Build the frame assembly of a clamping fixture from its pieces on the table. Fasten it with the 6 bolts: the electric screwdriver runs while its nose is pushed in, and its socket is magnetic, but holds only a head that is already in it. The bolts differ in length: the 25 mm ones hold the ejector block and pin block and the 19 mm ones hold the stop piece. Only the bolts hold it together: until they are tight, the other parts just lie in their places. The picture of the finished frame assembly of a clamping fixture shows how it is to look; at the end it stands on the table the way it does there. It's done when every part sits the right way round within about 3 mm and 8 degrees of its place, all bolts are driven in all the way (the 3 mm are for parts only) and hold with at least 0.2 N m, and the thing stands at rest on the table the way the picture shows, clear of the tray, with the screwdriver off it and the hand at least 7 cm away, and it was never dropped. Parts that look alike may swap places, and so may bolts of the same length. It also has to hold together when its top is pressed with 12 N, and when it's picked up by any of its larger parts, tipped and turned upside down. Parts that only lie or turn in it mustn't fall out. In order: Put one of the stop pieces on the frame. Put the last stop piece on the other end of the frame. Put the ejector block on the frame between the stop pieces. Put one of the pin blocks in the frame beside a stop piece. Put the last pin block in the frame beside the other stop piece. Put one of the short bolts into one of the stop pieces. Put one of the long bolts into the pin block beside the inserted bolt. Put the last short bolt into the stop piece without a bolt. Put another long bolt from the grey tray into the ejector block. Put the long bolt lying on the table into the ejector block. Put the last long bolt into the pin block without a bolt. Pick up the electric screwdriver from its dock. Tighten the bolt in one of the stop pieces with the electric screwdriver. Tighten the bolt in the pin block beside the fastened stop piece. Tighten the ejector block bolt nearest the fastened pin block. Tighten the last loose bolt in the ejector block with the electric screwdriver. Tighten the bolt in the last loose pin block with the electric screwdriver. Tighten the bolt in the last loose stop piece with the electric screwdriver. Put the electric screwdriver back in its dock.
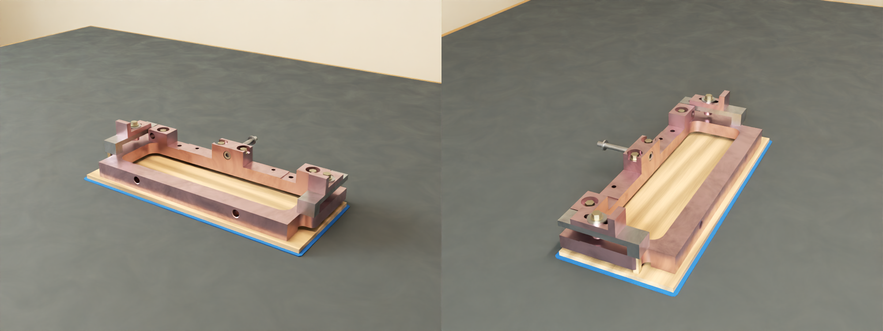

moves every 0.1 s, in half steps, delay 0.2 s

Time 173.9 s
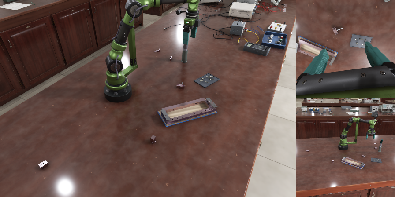C539 R556624540500600500554500584094e480572521

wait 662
R500500503500500500468
R502502510499500499500
R503508523498498496500
R504520542498496493500
R503534561497496492500
R499542576495494490500e505504515
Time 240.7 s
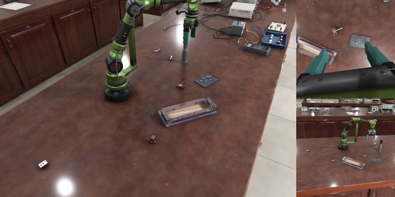C539 R557625543502600500553499584083e480572523

R495546584495494490500
R495548584495494487500e512508514
R491552585495492487500
R490554581497494489500e520514514
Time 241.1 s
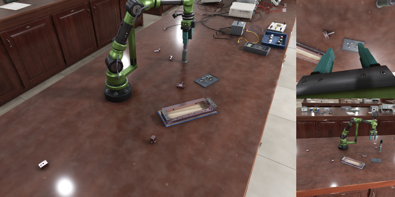C539 R556634560509600496550499587062e482574526

R485556582495494490500e529518513
R485554580494494489500e533522517
R481554581495494490500e530526526
R478552578495494490500e530528526
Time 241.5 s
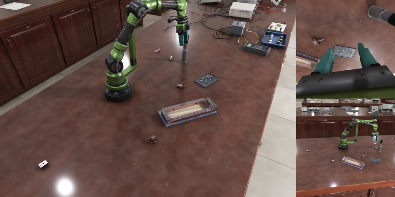C539 R554646578517598493546499589062e488578530

R475552576497494489500e532532527
R474552574497494489500e533538532
R471556574495494490500e536546537
R468558572494496492500e535552541
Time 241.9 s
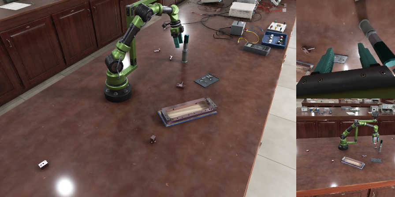C539 R550656592525596490542498591062e493583535

R466562565496496493500e532556542
R468566560497496492500e529560542
R472566553497496492500e527562539
R477558539497496494500e521554531
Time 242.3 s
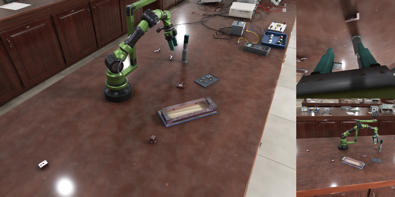C539 R542671609532594487538500592062e502597546

R484548523
R493534510e513528507
R499520504
R500510500
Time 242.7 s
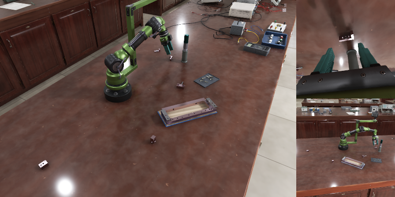C539 R538682617535593486537500593062e506606551

hold
hold
R500500500
hold
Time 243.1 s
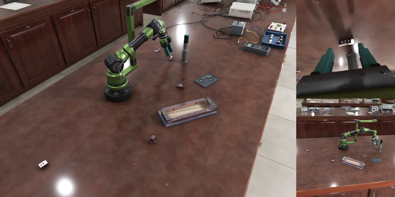C539 R538684617535593486536500593062e506607551

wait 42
R500504500e507508498
R501512501
R501522501500498497500e516524498
R499528504e518532498
R500532503
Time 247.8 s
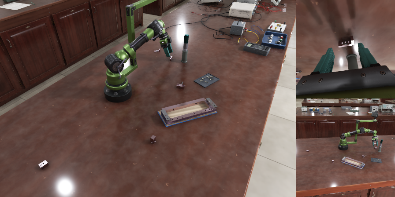C539 R538686617535593486536500593062e507609551

R500530503e510526501
R499524501
R499518499
R501512499
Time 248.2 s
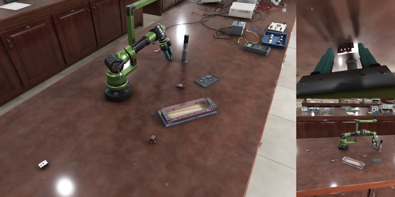C539 R537693618536592487536499593062e511616552

R501508499
hold
R500502500
R500500500500500500460
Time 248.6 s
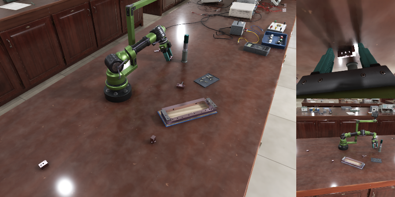C539 R538695617536592487536499593062e511617552

R500500500500500500460
R500500500500500500460
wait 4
R500500500500500500460
R500500500500500500490
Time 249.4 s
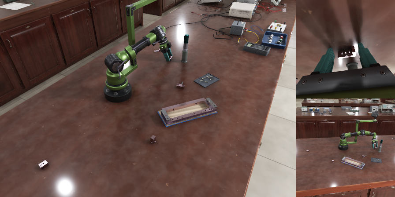C539 R538695617536592487536499593048e511617552

R500500500500500500490
R500500500500500500490
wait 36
R500496500
R500486500
R503474494500500503500
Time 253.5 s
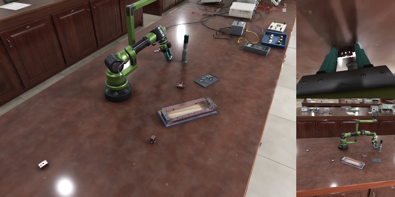C539 R538695617536592487536499593045e511617552

R508458477499500504500
R513450454497498509500
R515454432496496513500
R519462416495494517500e519466422
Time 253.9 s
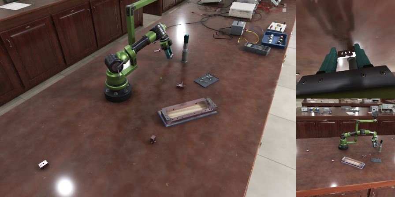C539 R539687612533593486535501594045e511611546

R519470408493494519500
R517474403495494520500
R518476402495494520500
R517478400494494521500e502482422
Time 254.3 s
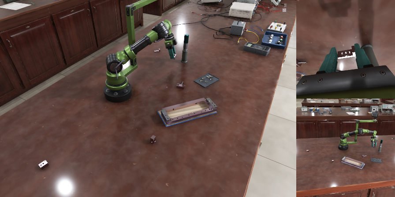C539 R542680596523596485531508595045e514605533

R513480399494494521500
R508484398495494523500
R506486398495492523500
R501486400496492524500e487488435
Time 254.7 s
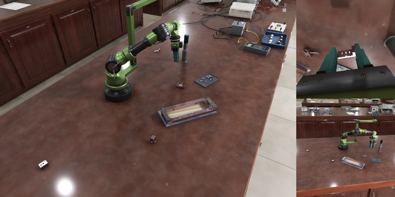C539 R546675571507598482523516596045e514599512

R494486398495492526500
R491486396495492526500
R491486398495492526500e480490448
R489488398495492528500
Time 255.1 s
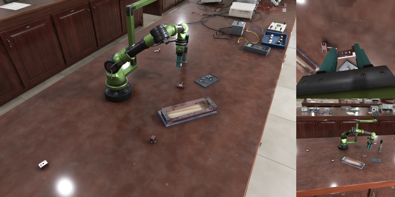C539 R545673552492598480515521597045e511597501

R483490399497492530500
R480492399497490530500e481492462
R479494403498490531500
R477494404500490533500
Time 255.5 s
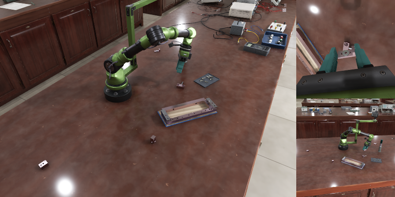C539 R541670527471593476502525597045e505594488

R473494400500490533500
R470496398498492534500e488498478
R472496399500492535500
R473498400502490535500
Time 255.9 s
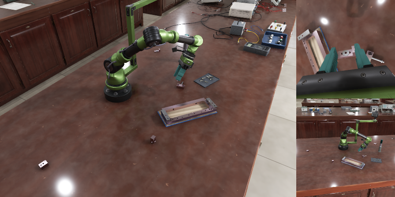C539 R535669506451583474490524597045e501593483

R472500402502490535500
R470502400501492537500
R469504399502492535500e510516493
R470508400504492534500
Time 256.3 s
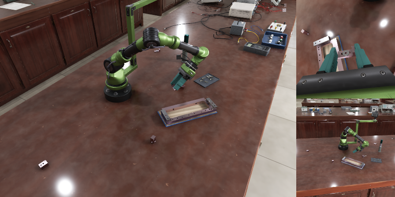C539 R529669484432568472478517596045e501594482

R469510405505492535500
R469512413504494534500
R469518422504496531500
R474524434504496525500e517536485
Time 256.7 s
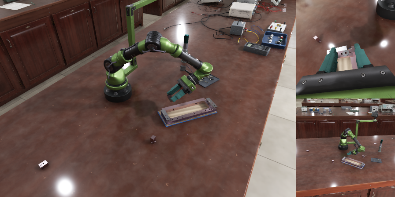C539 R523670466420552471471508595045e503597480

R482530452503496517500
R489532471502498510500
R495528487
R499520499
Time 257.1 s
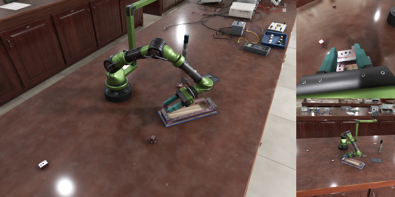C539 R518676453413539471469501595045e507604478

R500510500
hold
hold
hold
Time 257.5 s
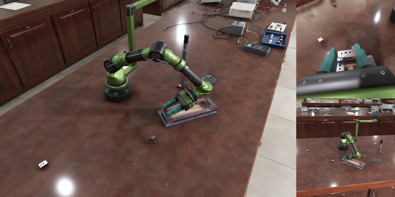C539 R518679452413539471468501595045e508608476

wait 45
R499504501
R497508500
R497510500
R496510499
R496510499
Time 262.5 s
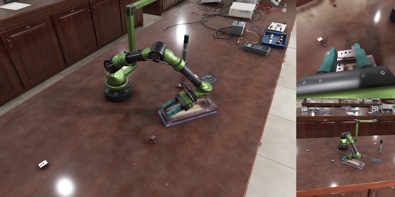C539 R517680452413539471468501595045e508608476

R499510499
R501508499
R500506500
R500506500
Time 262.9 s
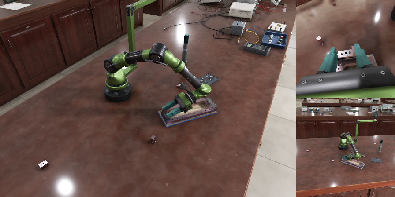C539 R517682452413538471468501595045e509609475

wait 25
R500504500500500500514
R500504500500500500508
hold
hold
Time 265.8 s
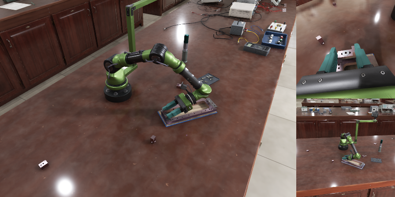C539 R517683452412538471468500595045e509610475

hold
hold
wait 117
R499496501
R499486501
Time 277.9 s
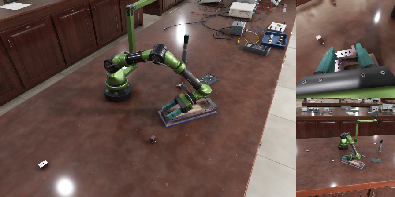C539 R517683452412538471468500595053e509610475

R502468504501500499509
R505448510504500498500
R508440529510498495500e484456520
R513444559518496495500
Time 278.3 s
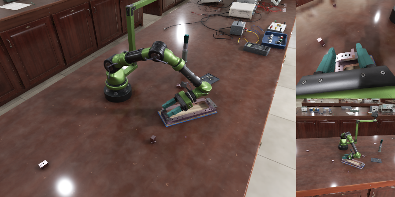C539 R517677453413539471468499595053e507605477

R515454583527494492500
R516462597531494491500
R514468596532494489500e481468515
R514476593534494488500
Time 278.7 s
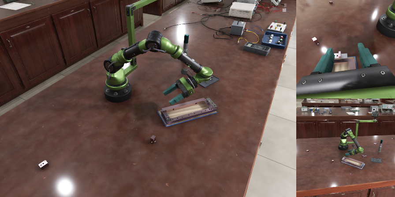C539 R520666469416549475464485592062e503595483

R511482590534492488500
R507484589534492488500
R508486587532490486500e484488496
R511490585532490486500
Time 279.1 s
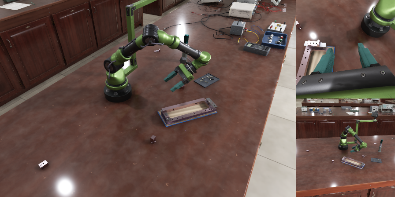C539 R522662487422560483457469585062e500591484

R512492586532490486500
R515496589531488485500
R518500589531488485500
R517502587532488484500e508510497
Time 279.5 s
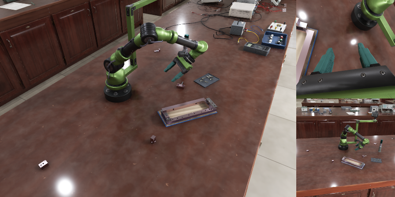C539 R525660508431572493445454569062e498589485

R518502589531488482500
R518502591529486481500
R515502594528486482500
R513504597528486482500e517514505
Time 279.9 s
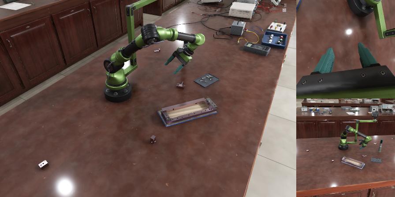C539 R529660528441581504432448552062e500591485

R513506600526486481500
R516508603526486481500
R514510604526486481500
R511512602524488481500
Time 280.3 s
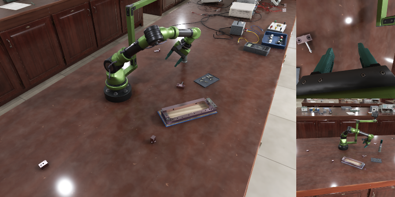C539 R531661546450586513422449536062e503593487

R509510602521488481500e526522530
R506508605519488482500
R502508603518488481500
R497508599516488483500
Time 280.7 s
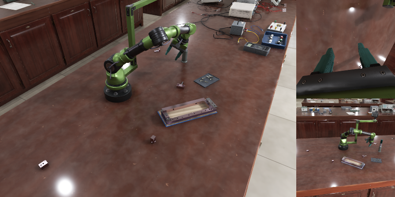C539 R533662569460589523413456519062e509597494

R494510599516488483500
R493514603516490483500
R489518605515490484500e519524556
R485520601512490484500
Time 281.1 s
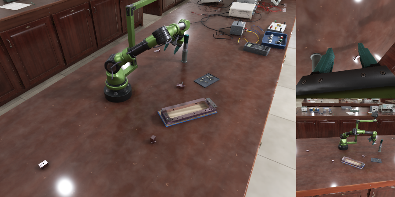C539 R532664594470590532406467505062e515601507

R483518597514490483500
R479516595512490484500
R479518595512492484500
R476522595512492484500
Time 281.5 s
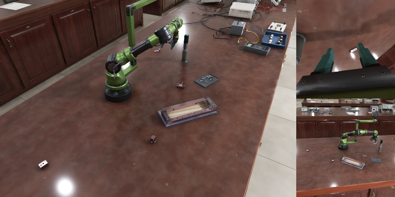C539 R528668615477589539403477495062e517605520

R473526596509492484500e496526568
R469530594509492484500
R466534589509492484500
R463538583508492486500
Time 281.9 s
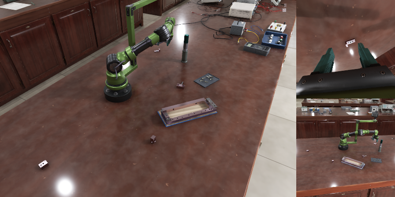C539 R522673636484588544401489487062e516610535

R467538573508494488500
R476538557505496491500
R487534537504498493500
R495528517
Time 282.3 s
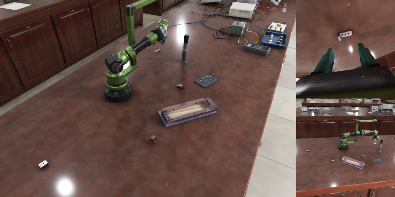C539 R514680652489587548402497482062e512615548

R500518506
hold
hold
R500500500
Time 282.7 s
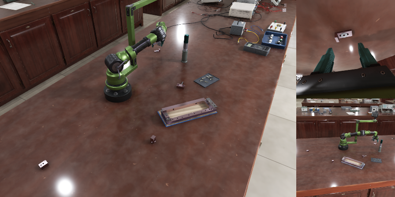C539 R514684654490586549402499482062e512617551

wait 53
R500504500
R500508500
R500516500500498500500
R500524500
R500530500
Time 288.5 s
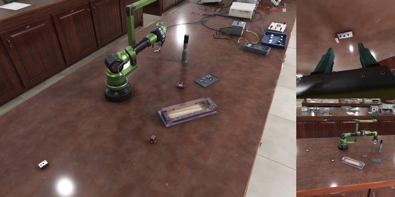C539 R514685654490586549402499482062e512618551

R500530500
R500526500
R499522501
R499514501
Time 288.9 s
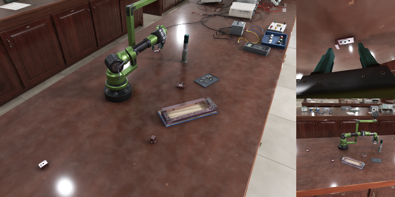C539 R514691654490586549402499481062e513620552

R500510500
hold
hold
R500500500500500500460
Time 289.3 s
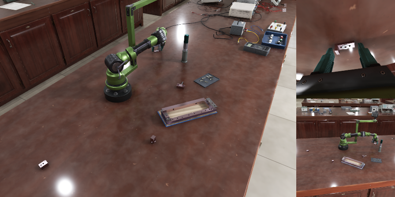C539 R514694655490586549402499481062e513622552

R500500500500500500460
R500500500500500500460
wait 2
R500500500500500500460
R500500500500500500490
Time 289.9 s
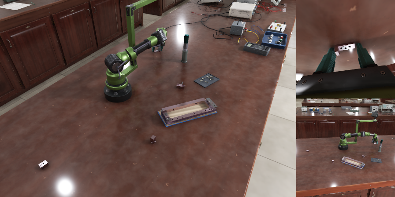C539 R514695655490586549402499481045e513622552

R500500500500500500490
R500500500500500500490
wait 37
R500494500
R500486500e500498497
R505472494
R516460480500502500500
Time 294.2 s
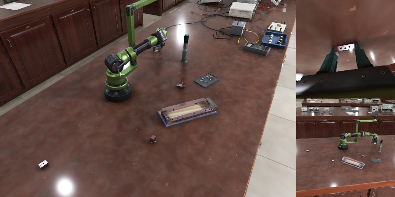C539 R514694655490586549402499481045e513622552

R529454461500504500500
R542458441500506500500
R549466428500508500500
R547474415499510501500e518470420
